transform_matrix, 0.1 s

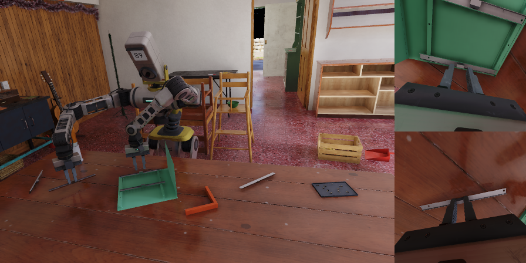R 548 -239 807, 1 0 -100, -81 59 -1, 17. L 374 27 807, 0 0 -100, 54 -84 0, 29. Base. Camera 1329 667 1417, -88 -30 -37, -30 95 -6
right matrix: -0.589 -0.808 0.011 0.548 -0.808 0.589 0.001 -0.239 -0.007 -0.008 -1.000 0.807; gripper: 0.017
left matrix: 0.843 0.537 0.004 0.374 0.537 -0.843 0.001 0.027 0.004 0.001 -1.000 0.807; gripper: 0.029
base: 0.000 0.000 0.000

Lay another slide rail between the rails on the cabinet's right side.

right matrix: -0.384 -0.923 0.010 0.539 -0.923 0.384 0.003 -0.213 -0.007 -0.008 -1.000 0.814; gripper: 0.000
left matrix: 0.834 0.552 0.004 0.374 0.552 -0.834 0.001 0.032 0.004 0.001 -1.000 0.839; gripper: 0.034
